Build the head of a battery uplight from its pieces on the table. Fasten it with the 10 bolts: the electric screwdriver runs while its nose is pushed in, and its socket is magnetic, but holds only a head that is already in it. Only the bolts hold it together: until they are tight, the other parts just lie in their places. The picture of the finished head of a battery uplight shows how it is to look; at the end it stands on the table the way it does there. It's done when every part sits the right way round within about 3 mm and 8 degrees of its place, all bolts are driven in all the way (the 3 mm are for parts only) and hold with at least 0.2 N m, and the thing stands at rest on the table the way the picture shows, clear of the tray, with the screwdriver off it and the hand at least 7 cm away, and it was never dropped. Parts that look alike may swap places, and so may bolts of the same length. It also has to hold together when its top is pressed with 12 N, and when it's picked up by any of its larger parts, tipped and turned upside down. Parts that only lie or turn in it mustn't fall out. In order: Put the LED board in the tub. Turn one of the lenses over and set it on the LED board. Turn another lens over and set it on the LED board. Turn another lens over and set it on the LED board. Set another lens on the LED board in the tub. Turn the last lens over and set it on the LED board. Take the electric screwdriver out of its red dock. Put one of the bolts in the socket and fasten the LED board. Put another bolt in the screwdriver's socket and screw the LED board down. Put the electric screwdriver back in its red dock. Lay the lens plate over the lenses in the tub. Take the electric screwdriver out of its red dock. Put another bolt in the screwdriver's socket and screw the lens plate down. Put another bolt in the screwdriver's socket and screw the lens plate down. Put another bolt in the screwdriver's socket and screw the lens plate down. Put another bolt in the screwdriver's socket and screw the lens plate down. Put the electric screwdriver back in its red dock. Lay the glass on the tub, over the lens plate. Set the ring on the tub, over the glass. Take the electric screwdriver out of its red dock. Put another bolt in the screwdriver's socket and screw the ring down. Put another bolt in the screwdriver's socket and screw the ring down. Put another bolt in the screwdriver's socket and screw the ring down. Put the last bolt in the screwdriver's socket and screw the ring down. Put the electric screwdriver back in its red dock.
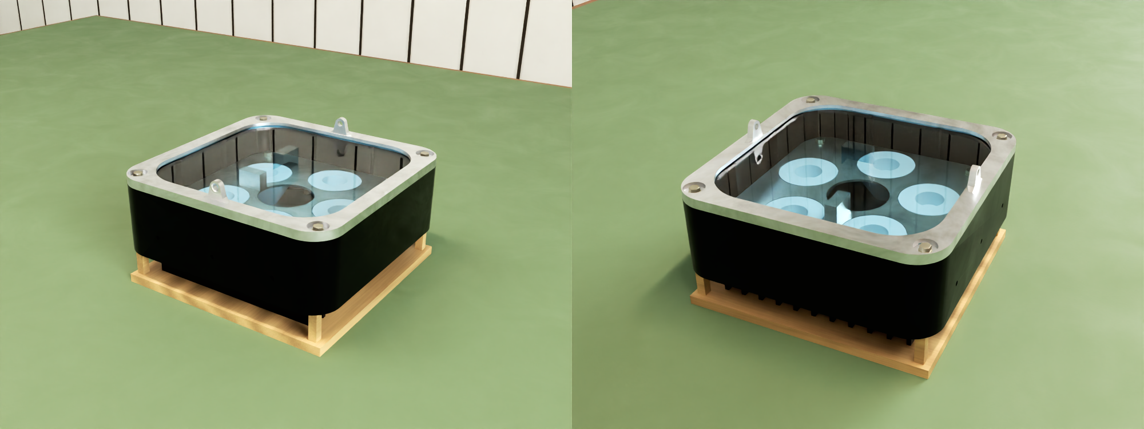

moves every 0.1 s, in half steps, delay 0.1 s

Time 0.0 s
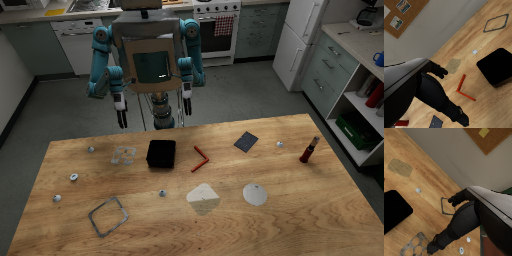C548 R409700449500600500512500401096t515488623i521606624m504606625e357697500 L487708476500600499488500599096t515512623i521394624m504394625e504713544

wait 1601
L503502495500504498500
L508504484499510496500e527494492
L516506469498516493500e553486487
L527508459498520493500e573478482
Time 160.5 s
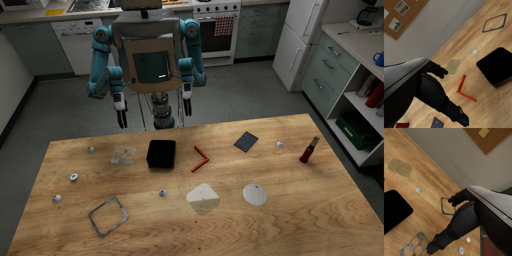C548 R409700449500600500512500401096t515488623i521606624m504606625e357697500 L488708475502600499491501600096t515512623i521394624m504394625e507713543

L539510454500522494500e588468479
L550508451501522494500e598456480
L562502452503520497500e601444485
L574492455501516502500e600434490
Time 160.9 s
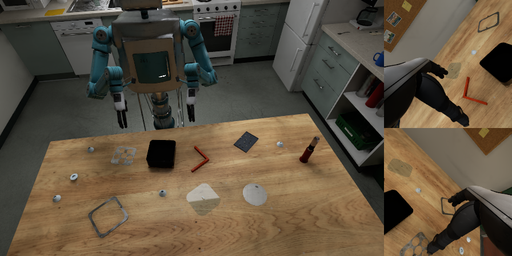C548 R409700449500600500512500401096t515488623i521606624m504606625e357697500 L496710465507600499507501600096t515512623i521394624m504394625e525706538

L578482462500510506500e594432497
L578474468500504508500e580432502
L570472477500500508500e563438506
L556474483500498508500e546452508
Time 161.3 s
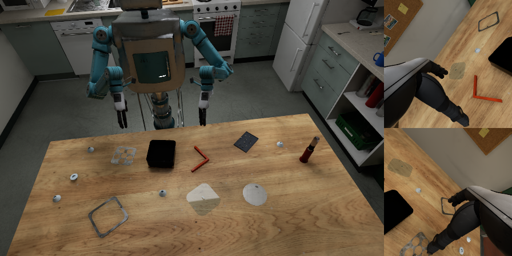C548 R409700449500600500512500401096t515488623i521606624m504606625e357697500 L512707456504600500516500599096t515512623i521394624m504394625e544691536

L535480491499498506500
L516490496e514486503
L504496499
L502500500500498500500
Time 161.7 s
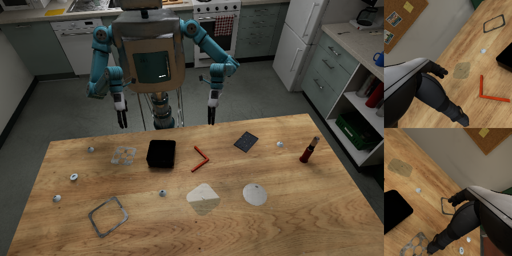C548 R409700449500600500512500401096t515488623i521606624m504606625e357697500 L520703454500600499515501599096t515512623i521394624m504394625e551684537

hold
hold
hold
hold
R500508500e504510501 L500508500
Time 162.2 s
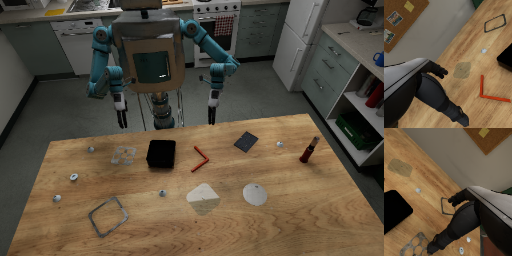C548 R409700449500600500512500401096t515488623i521606624m504606625e357697500 L520703454500600499514501599096t515512623i521394624m504394625e551684538

R500518500e506524501 L500518498
R500530500e508536500 L500530498e505526497
R500540498e509546498 L500540498e507534498
R500548498e509556498 L500548500e507544498
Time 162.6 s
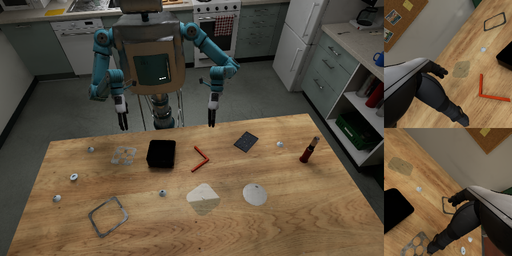C548 R409705449500600500512500401096t515488623i521606624m504606625e358702501 L520708453500600500514500599096t515512623i521394624m504394625e552687537

R500556500e509564496 L500556500e507554498
R500564500e508572494 L500562500e509562496
R500568500e507582487 L500568500e512568493
R500570500500500500500e509590480 L500572500502500500500e517574490
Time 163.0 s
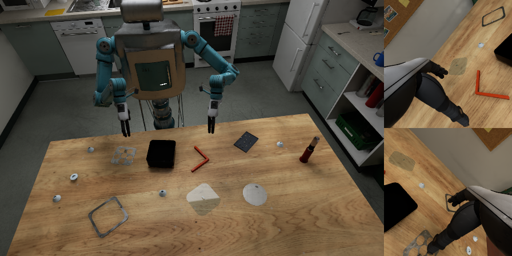C548 R409718448500600501512501401096t515488623i521606624m504606625e360714502 L520721453500600500514500599096t515512623i521394624m504394625e552698538

R500574500e509598471 L500574500e522578487
R500572500e510606461 L500570500e529582483
R498568501e501604447 L500566500e534584480
R498564501e485598430 L500562502e541582477
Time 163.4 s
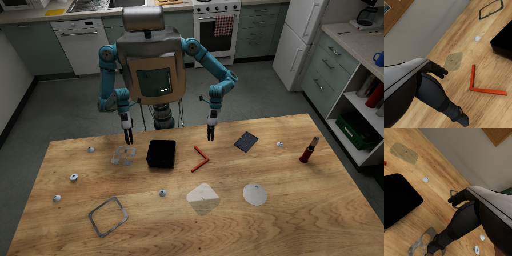C548 R410733448500600502512502401096t515488623i521606624m504606625e361728505 L520736453500600501514499599096t515512623i521394624m504394625e552711539

R498558501e476590417 L500556502e545580477
R498548501e475584411 L500546502e546574473
R497538503e481578413 L502536500e548564473
R497526503e488570418 L502526500e548552473
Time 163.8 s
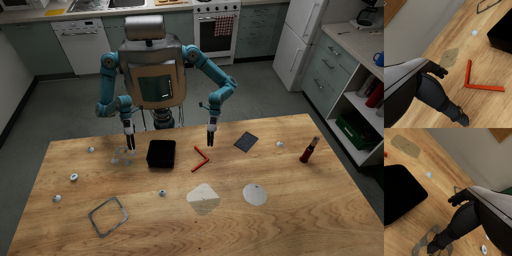C548 R410745448499600501512502401096t515488623i521606624m504606625e356737502 L520748453500600501514499599096t515512623i521394624m504394625e553722539

R498514501e492558428 L500514502498500501500e543540476
Re497542439 Le536526480
Re499530454 L500498502498500500500e527516484
hold
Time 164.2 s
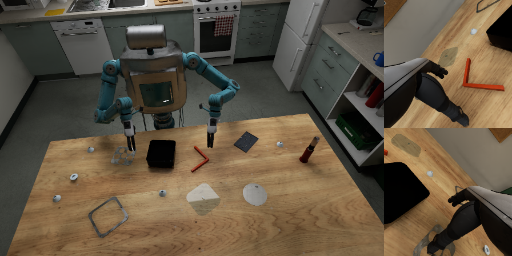C548 R409747449500600501512501401096t515488623i521606624m504606625e354743495 L520750454500600500514500599096t515512623i521394624m504394625e557727537

hold
hold
hold
hold
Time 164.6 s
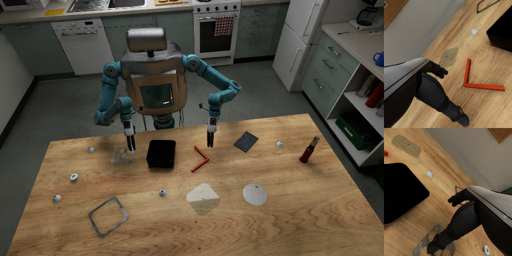C548 R409747449500600500512500401096t515488623i521606624m504606625e354745492 L520750454500600499514501599096t515512623i521394624m504394625e559728536

R500502500
hold
hold
hold
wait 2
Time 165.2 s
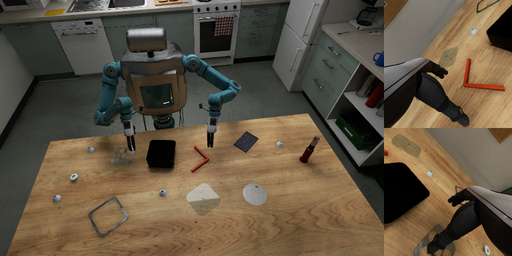C548 R409747449500600501512501401096t515488623i521606624m504606625e354745492 L520750454500600499514501599096t515512623i521394624m504394625e558728536

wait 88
Ri499500500m500492500
Ri497500500m500470494
Ri495500500m501447474
Ri495500500m502450454
Rm502471458
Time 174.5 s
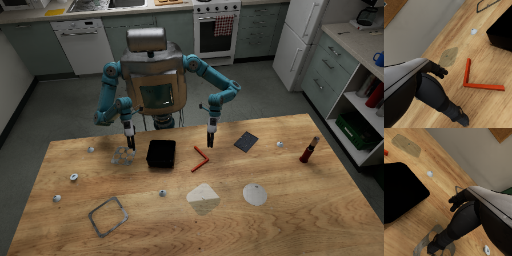C548 R409747449500600501512501401086t515488623i518605624m505573617e354745492 L520750454500600499514501599096t515512623i521394624m504394625e558728536

Rm501491476
hold
Rm500499497
hold
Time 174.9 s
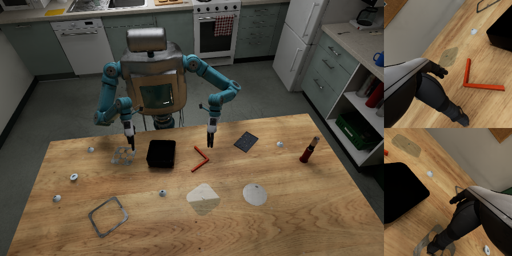C548 R409747449500600501512500401072t515488623i515605624m506544575e354745492 L520750454500600499514501599096t515512623i521394624m504394625e558728536

Rm500500499
B501503502
B504509505
B507517510
B510526515
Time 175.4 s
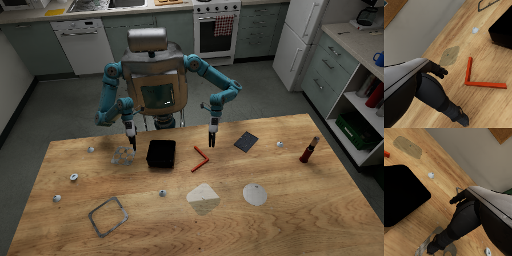C548 R413747448500600500513500401072t515488623i515605624m506543574e356745491 L523750454500600499513501599096t515512623i521394624m504394625e560728536

B512534520
B515541524
B517547528
L502502499 B519552530
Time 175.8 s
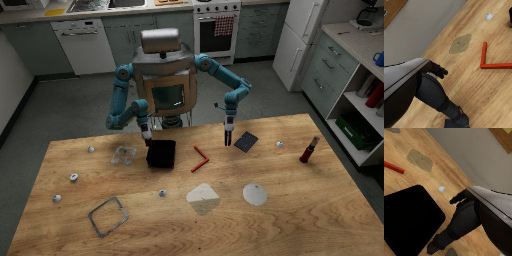C548 R438747443500600501520500402072t515488623i515605624m506544574e376745483 L547750456500600499506501600096t515512623i521394624m504394625e577728540

B521556533
B522559535
B522562536
B522563537
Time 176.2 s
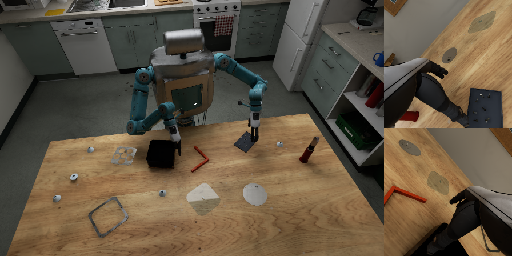C548 R478747438500600501530501405072t515488623i515605624m506544574e410745472 L585750463500600499495501600096t515512623i521394624m504394625e604728550

B522563537
B522562537
B522560535
B521556533
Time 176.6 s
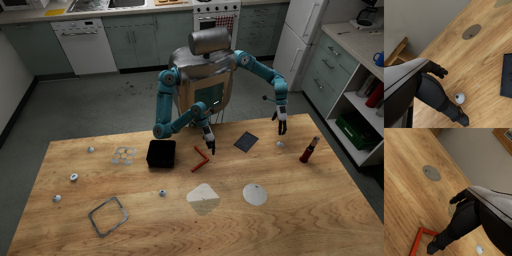C548 R521747438500600501541501409072t515488623i515605624m506544574e451745464 L625750476500600499484501599096t515512623i521394624m504394625e635728564

B519552531
B517547528
B515541524
B512534520
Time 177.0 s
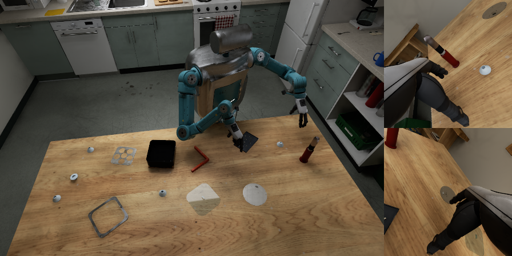C548 R556747442500600501549501413072t515488623i515605624m506544574e485745461 L657750489500600499475501597096t515512623i521394624m504394625e658728578

B510526516
B507518511
B504510506
hold
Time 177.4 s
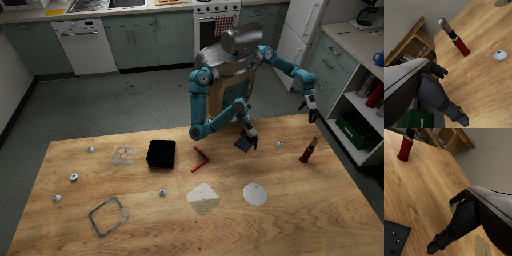C548 R573747445500600501553501415072t515488623i515605624m506544574e503745460 L671750496500600499471501596096t515512623i521394624m504394625e670728587

hold
hold
hold
hold
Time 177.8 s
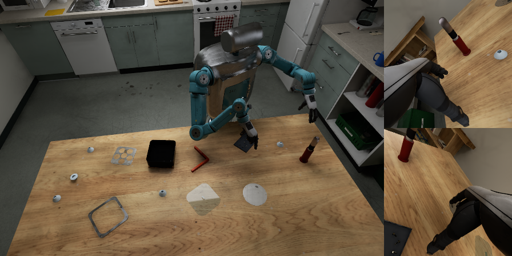C548 R573747445500600501553501415072t515488623i515605624m506544574e504745460 L671750496500600499470501596096t515512623i521394624m504394625e671728587

hold
hold
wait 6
R501504494500498500500t500505502i500490502
R503510482500494500500t500510502i500484501
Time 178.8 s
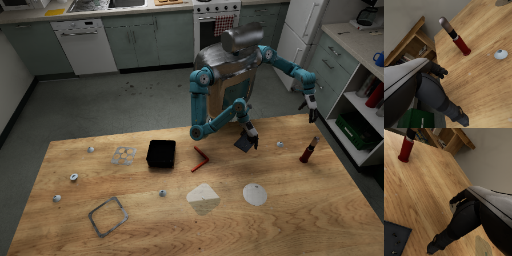C548 R573747445500600501553500415072t515488623i515605624m506544574e504745461 L671750496500600499470501596096t515512623i521394624m504394625e671728587

R508522463500488500500t500511501i500484497
R513536441500480500500t500511500i500488491
R515546427500474500500t500509496i501489483
R514550421500472498500t500510490i501490486
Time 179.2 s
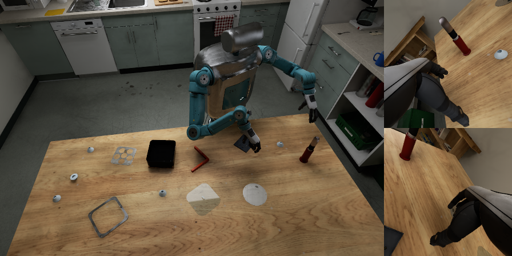C548 R575753435499600501563501422047t515502625i515584619m506544574e500744460 L671750496500600499470501596096t515512623i521394624m504394625e671728587

R513552417499472498500t500512483i501491492
R515554417499472498500t500510485i501490498
R515552417499472498500t501511491i501495500
R513550417499472498500t501510497i501495500
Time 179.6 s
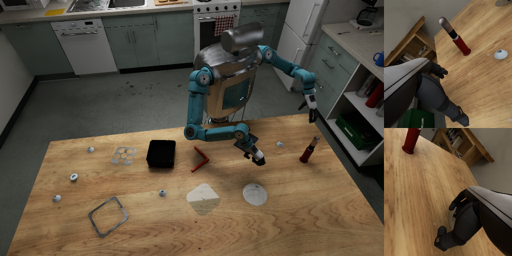C548 R578765417499600501578501437026t516516608i517570608m506544574e496742458 L671750496500600499470501596096t515512623i521394624m504394625e671728587

R511550416498472500500t500502500
R511550418498472500500t500503499i501492498m500500498
R512544429499476498500t501509497i502487495m500500497
R509532449499482498500t501515495i502486493m500500497
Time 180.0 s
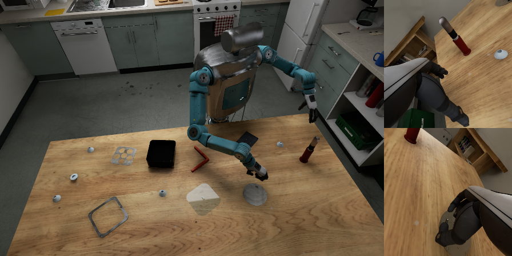C548 R580775400499600501589501454016t516523606i518564607m506544573e502737453 L671750496500600499470501596096t515512623i521394624m504394625e671728587

R507518471498490500500t501501501i499506502m500500502
R503506488498496500500m500500502
Rt500494503m500500502
R500500500500500500500m500500501
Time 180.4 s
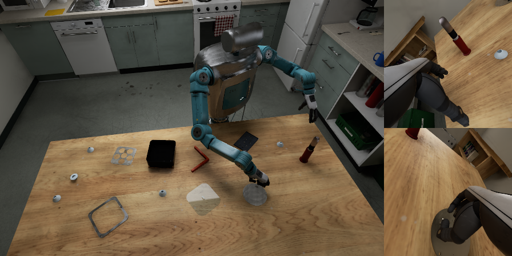C548 R581779394500600500592500461012t518527606i518566607m506543573e507734450 L671750496500600499470501596096t515512623i521394624m504394625e671728587

hold
hold
R500500500
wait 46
R500504498
R503510497
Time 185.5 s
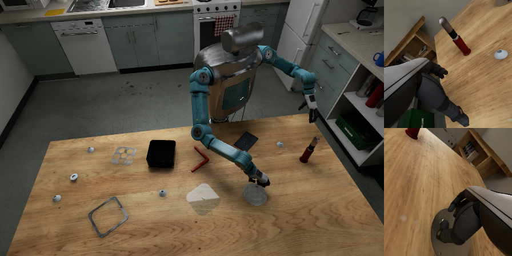C548 R581779394500600500592500461014t517526607i517567608m506543574e507734450 L671750496500600499470501596096t515512623i521394624m504394625e671728587

R501516496
R499520496
R499522496
R500522498
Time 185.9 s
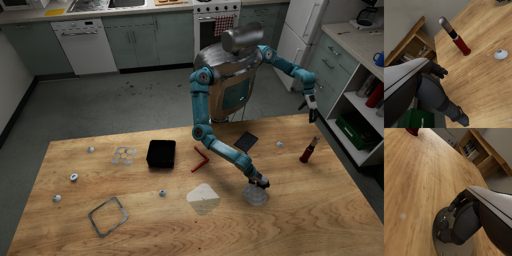C548 R581782393500600500592500461014t517526607i517567608m506543574e508735451 L671750496500600499470501596096t515512623i521394624m504394625e671728587

R500516500
R500508500
R502504500
hold
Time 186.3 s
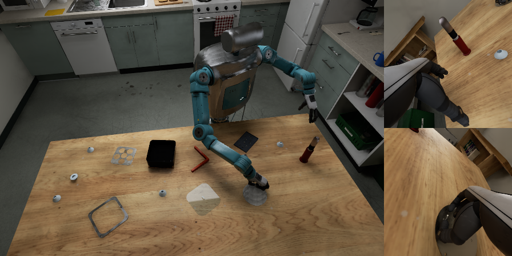C548 R581785393500600500592500461014t517526607i517567608m506543574e509735451 L671750496500600499470501596096t515512623i521394624m504394625e671728587

R500500500
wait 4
R500504500
R500506500t500501500i500499500
R500506500t500504499i500497499m500500499
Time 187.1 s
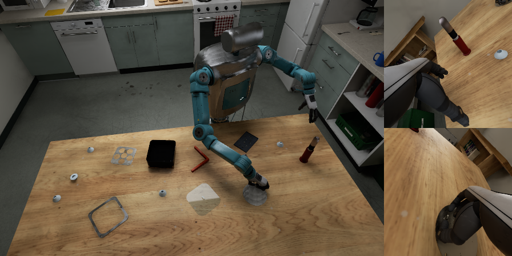C548 R581786393500600500592500460014t517526607i517567608m506543574e509735451 L671750496500600499470501596096t515512623i521394624m504394625e671728587

R500504500t500506498i500495498m500500497
Rt500509497i501492497
R500502500t501509497i502492497m500500497
R500504500i501494498m500500497
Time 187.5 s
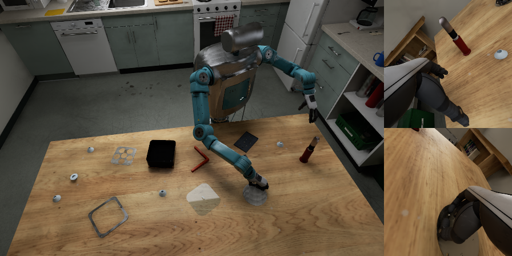C548 R581786393500600500592500461006t517532605i518563606m506543572e510736452 L671750496500600499470501596096t515512623i521394624m504394625e671728587

Rm500500497
Rt500504499i500496499m500500497
R500506500t500502500i500498500m500500497
Rt500501500i500499500m500500497
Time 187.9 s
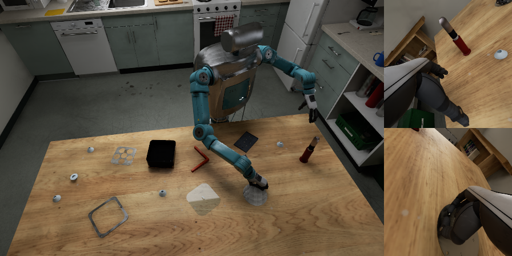C548 R581786393500600500592500460004t518534605i518561606m506543567e510736452 L671750496500600499470501596096t515512623i521394624m504394625e671728587

R500506500t500503499i500497499m500500497
Rt501507497i501494498m500501498
Rm500501498
R500506500t501509496i501492497m500501499
Rm500501499
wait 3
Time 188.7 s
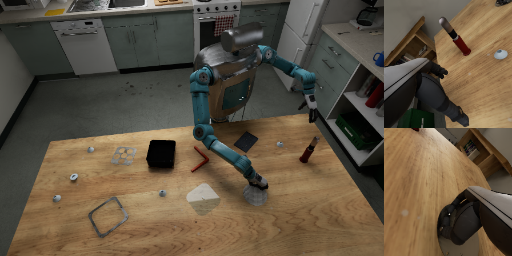C548 R582786393500600500592500461005t517533605i518561606m506545563e510736452 L671750496500600499470501596096t515512623i521394624m504394625e671728587

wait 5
Re512510509
hold
hold
hold
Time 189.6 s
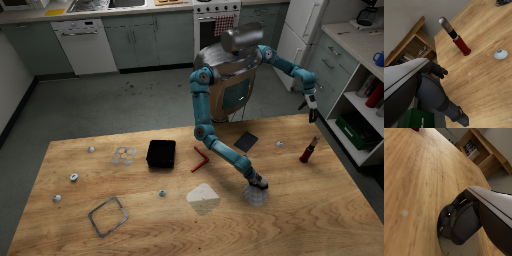C548 R582786393500600500592500461005t517533605i518561606m506545563e511737453 L671750496500600499470501596096t515512623i521394624m504394625e671728587

R498506500502502500500
R499502498502508500500
R501500496502514500500
R504498493502522499500
R508498494502528499500
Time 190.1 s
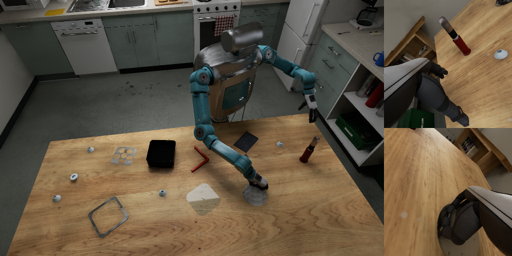C548 R582786393500600501590500456005t517533606i518561606m506545563e511737453 L671750496500600499470501596096t515512623i521394624m504394625e671728587

R510498492500532500500t501509496i501493497
R510500492500534500500
R510500492500534500500
R510500492498534500500
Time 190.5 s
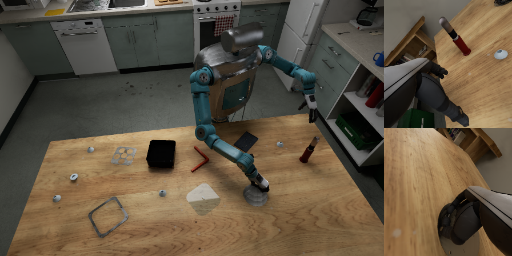C548 R583786391501600502577501436004t517534605i518560607m506545563e513739455 L671750496500600499470501596096t515512623i521394624m504394625e671728587

R508500492498532500500
R509500490500532500500i501492496
R507500489500532502500
R507500489500532502500
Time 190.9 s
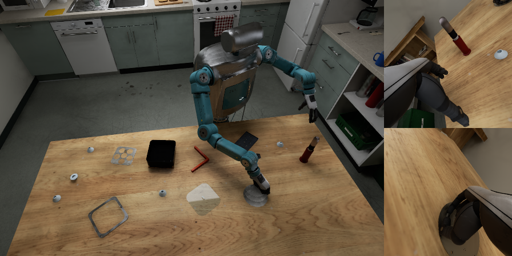C548 R585786389502600502559500419003t517534605i518560607m506545563e517740456 L671750496500600499470501596096t515512623i521394624m504394625e671728587

R504498491500528500500t502507497i501494497
R504498493500522498500t502504499i501496499m500499501
R501496494501514494500t501502499i500498499m500499503
R500490498502508492500m500499504
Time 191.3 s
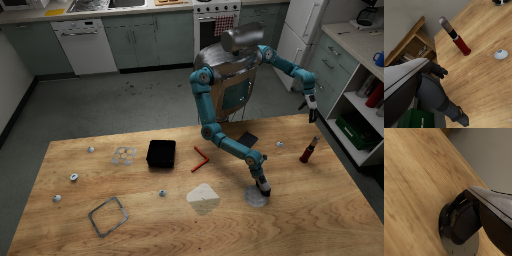C548 R586786387503600502541501409003t517535606i518560607m506545563e522740457 L671750496500600499470501596096t515512623i521394624m504394625e671728587

R498488500505504489500m500500504
R498486500506500483500m500500503
R497480497507500479500
R495476497510500478500
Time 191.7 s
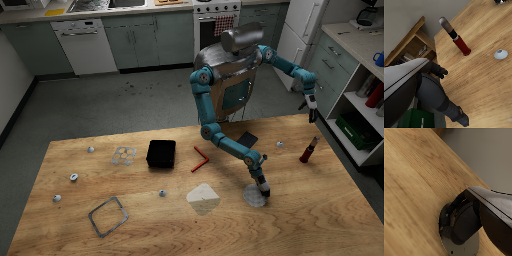C548 R587783387512599505537500407003t517534606i518560607m506544568e520740457 L671750496500600499470501596096t515512623i521394624m504394625e671728587

R492476498511500474500m500500501
R490476498511500472500
R488474497511500472500
R489474495511500472500t501502500
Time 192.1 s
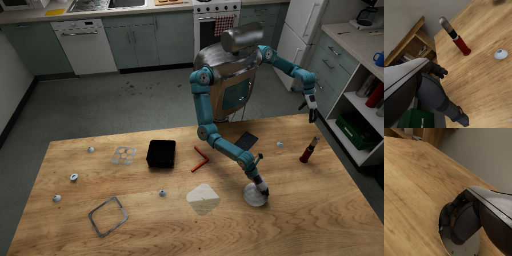C548 R586778387531594512537500407003t517534605i518560607m506544569e515741458 L671750496500600499470501596096t515512623i521394624m504394625e671728587

R489478495511500472500
R487478493511500472500
R485478492511500472500t501503499i501497499
R483480494514500470500t500503499
